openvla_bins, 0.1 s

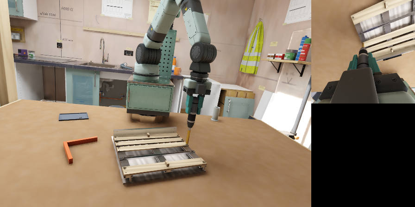R 150 28 724, -11 95 28, -98 -6 -20, 31. Camera 1160, 11 -96 -27

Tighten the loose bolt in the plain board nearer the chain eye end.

128 126 129 128 128 128 1
